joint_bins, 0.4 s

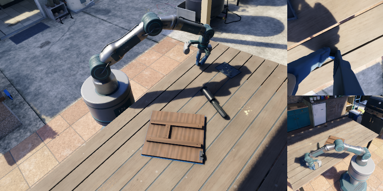R joints -61 57 62 2 70 -79, 352 587 775, -12 -13 -98, -65 -74 18, 16. Torso joints 58. Base. Camera 1044 -436 1770, -57 40 -72, 69 71 -15

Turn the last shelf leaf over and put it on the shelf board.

129 118 126 128 141 128 0 128 128 128 128
